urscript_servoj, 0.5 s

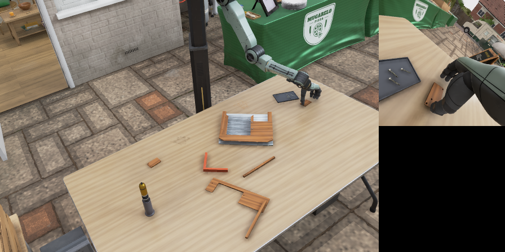R joints 46 28 59 40 -84 -88, 564 -305 29, 3 3 -100, 78 63 5, 79, tips 19 7 148, 27 105 150, 5 105 150, -16 106 145. Torso joints 695. Base. Camera -93 -2105 1331, -6 78 -63, 100 0 -10
servoj([0.7998, 0.4921, 1.0226, 0.6932, -1.4716, -1.5347])
rq_move(79)
set_thumb([0.019, 0.007, 0.148])
set_index([0.027, 0.105, 0.150])
set_middle([0.005, 0.105, 0.150])
set_ring([-0.016, 0.106, 0.145])
set_torso([0.695])
set_base([0.000, 0.000, 0.0000])

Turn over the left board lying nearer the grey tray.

servoj([0.8061, 0.4975, 0.9836, 0.6962, -1.4487, -1.5621])
rq_move(78)
set_thumb([0.019, 0.006, 0.148])
